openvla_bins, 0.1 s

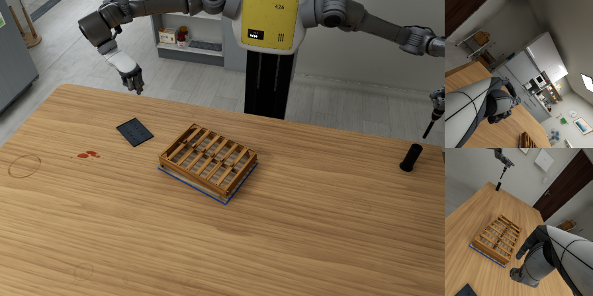R -303 -204 1239, 1 69 73, 81 42 -40, 10, tips 15 32 134, 16 70 135, 7 47 80, -11 44 71. L 636 -176 1122, -100 -1 4, 4 -77 63, 0, tips 25 -82 121, 25 -89 108, 5 -43 77, -13 -42 75. Base. Camera 1816, -1 -68 -73

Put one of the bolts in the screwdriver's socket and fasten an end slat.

128 128 128 128 128 128 29 128 127 129 128 129 129 128 128 128 128 128 128 128 128 128 128 128 128 0 128 128 128 128 128 128 128 128 128 128 128 128 128 128 128
